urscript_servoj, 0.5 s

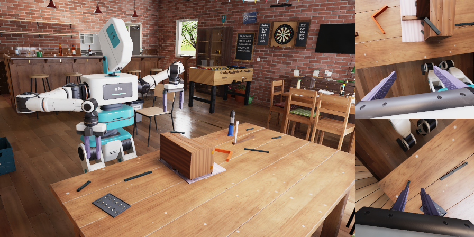R joints 92 63 -90 111 -88 91 -86, 424 -296 909, 0 0 -100, 72 69 0, 39. L joints -18 112 40 127 -61 92 -131, 314 309 1037, 0 0 -100, 0 -100 0, 128. Torso joints 332. Base. Camera 1509 -729 1457, -71 64 -30, 66 75 4
servoj([1.6082, 1.0971, -1.5787, 1.9392, -1.5432, 1.5900, -1.4942]) # right
rq_move(177) # right
servoj([-0.3199, 1.9576, 0.7000, 2.2218, -1.0666, 1.6117, -2.2843]) # left
rq_move(0) # left
set_torso([0.332])
set_base([0.000, 0.000, 0.0000])

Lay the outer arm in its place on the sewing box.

servoj([1.5119, 1.2050, -1.6535, 1.7907, -1.6215, 1.4409, -1.5288]) # right
servoj([-0.3233, 1.9576, 0.6976, 2.2246, -1.0711, 1.6077, -2.2830]) # left
set_torso([0.333])
